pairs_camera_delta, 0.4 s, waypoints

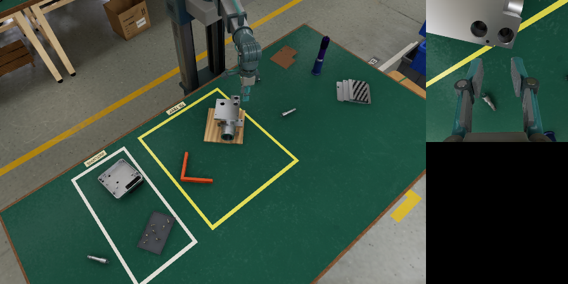R 137 -207 1369, -1 56 83, -15 -82 55, 36. Base. Camera 1185, -5 -55 -84

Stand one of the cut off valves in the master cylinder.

position x=+153 y=+59 z=+37 rotation rx=-0.8 ry=-11.1 rz=-16.0
